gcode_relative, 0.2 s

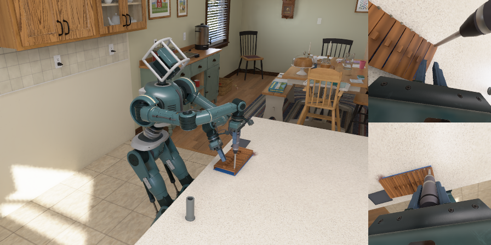R 521 -25 224, 0 0 -100, -6 -100 0, 32. L 451 -19 83, 55 -11 -83, 21 -94 26, 17. Base. Camera 1035 -1514 985, -45 80 -39, 87 49 0

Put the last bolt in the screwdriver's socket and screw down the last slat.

T1 G91 G1 X0.0 Y0.0 Z0.0 A0.0 B0.0 C0.0 S0.1
T2 G91 G1 X1.1 Y-3.4 Z-4.1 A9.4 B-1.8 C-8.1 S16.8
